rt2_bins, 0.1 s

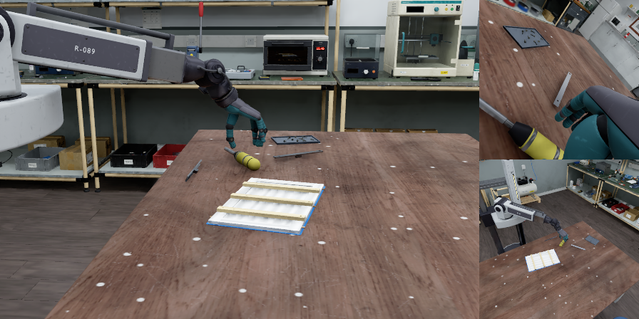R 533 451 826, 0 0 -100, 87 49 0, 56, tips 15 12 122, 21 83 123, 4 83 123, -13 83 120, -28 84 106. Base. Camera 653 -992 1165, -9 96 -26, 100 9 0

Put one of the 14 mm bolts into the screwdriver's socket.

0 128 128 128 128 128 128 101 128 128 128 128 128 128 128 128 128 128 128 128 128 128 128 128 128 128
